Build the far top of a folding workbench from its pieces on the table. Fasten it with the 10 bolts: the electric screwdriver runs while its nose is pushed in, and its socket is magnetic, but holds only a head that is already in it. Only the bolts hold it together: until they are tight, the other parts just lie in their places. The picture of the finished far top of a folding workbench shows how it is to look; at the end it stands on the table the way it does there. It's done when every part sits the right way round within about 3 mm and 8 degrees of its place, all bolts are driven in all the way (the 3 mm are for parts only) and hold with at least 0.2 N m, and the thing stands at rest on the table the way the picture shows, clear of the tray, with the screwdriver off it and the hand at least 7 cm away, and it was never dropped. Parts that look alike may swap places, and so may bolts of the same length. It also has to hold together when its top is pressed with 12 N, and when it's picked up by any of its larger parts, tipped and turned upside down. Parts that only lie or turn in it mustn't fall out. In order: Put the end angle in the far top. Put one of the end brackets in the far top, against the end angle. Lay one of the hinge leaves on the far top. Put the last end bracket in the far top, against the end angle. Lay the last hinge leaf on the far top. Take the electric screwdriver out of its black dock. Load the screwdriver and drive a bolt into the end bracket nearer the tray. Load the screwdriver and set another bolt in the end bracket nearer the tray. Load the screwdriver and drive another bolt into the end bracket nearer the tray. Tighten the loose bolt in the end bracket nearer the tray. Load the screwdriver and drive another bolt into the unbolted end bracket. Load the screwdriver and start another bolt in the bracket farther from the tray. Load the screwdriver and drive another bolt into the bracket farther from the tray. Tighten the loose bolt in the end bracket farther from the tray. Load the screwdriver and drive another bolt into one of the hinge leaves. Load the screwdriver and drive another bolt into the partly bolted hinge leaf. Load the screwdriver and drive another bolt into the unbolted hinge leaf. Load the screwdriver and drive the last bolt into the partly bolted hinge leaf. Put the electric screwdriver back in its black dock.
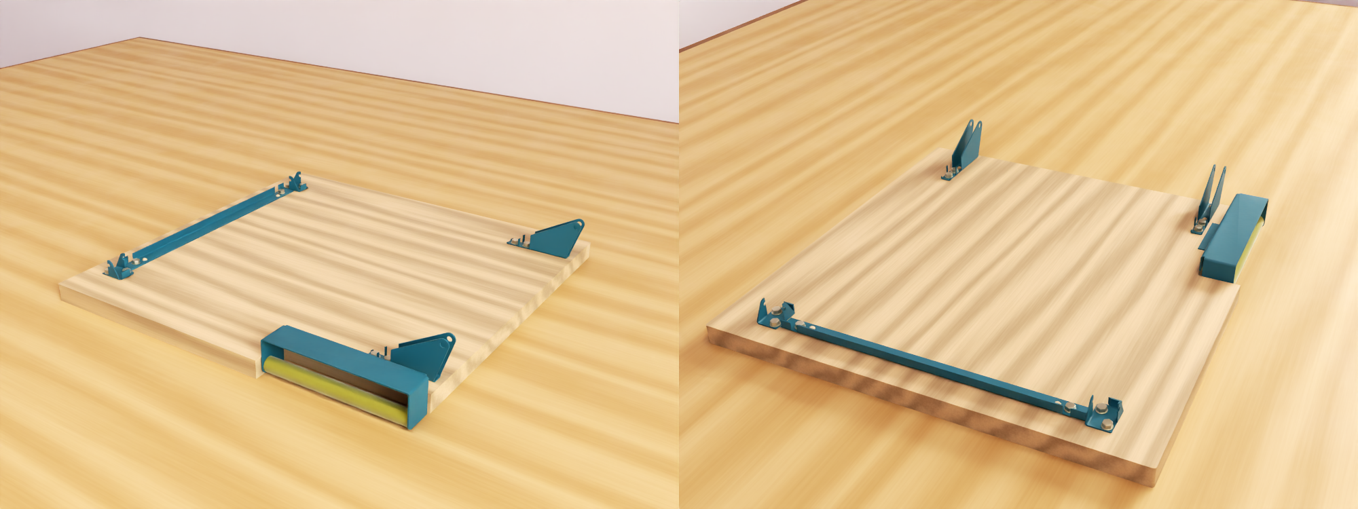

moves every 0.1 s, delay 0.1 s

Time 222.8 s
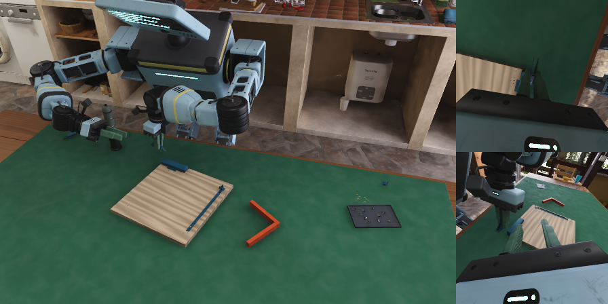C538 R406680505596525486495466406031e315656580 L429705524485599506544501590008e501644482

R507504495524506488500 L501488479514486519500
R507505495525505488500 L501487478515486519500
R508504494524503488500 L501487478516486519500
R509504493523502488500 L502487478518487518500
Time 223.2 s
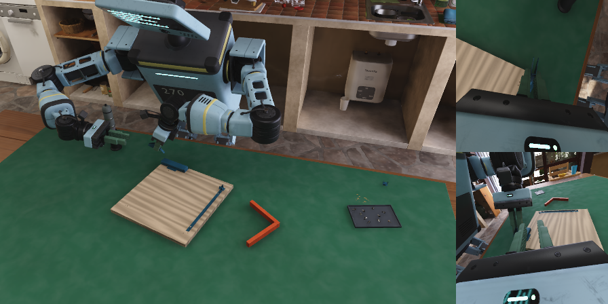C538 R409682503598513485485504401023e316660577 L430699515456587520525490596008e525653482

R510504493523502489500 L503486479519488518500e544519515
R511503494521502490500 L502486481519489517500
R511502495517501491500 L501486481518490516500
R514502495512500493500 L501488483516492514500
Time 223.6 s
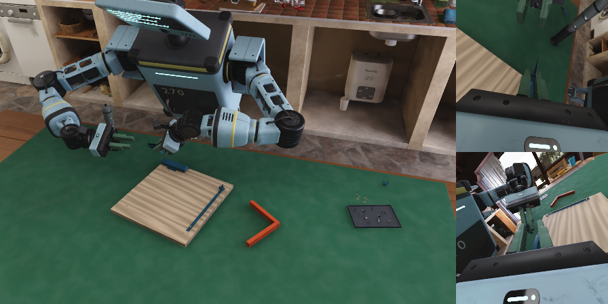C538 R414683500599502485486539409023e318664572 L431693506430565532513468594008e545662488

R517500496508500496500 L502491486514495511500
R516499497505500498500 L502494491510497508500
R513499498 L501495494507498505500
R507500498 L499497496
